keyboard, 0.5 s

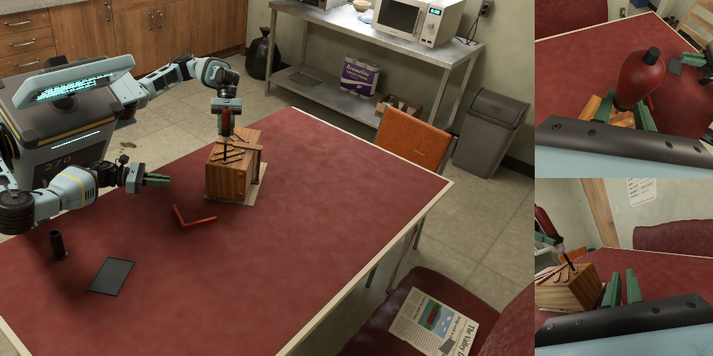R -255 933 1224, 99 10 8, 8 0 -100, 11. L -77 866 1454, 5 67 -74, -100 0 -7, 33. Base. Camera 1174, 5 59 81, 100 -8 0

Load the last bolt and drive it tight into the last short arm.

L> x10
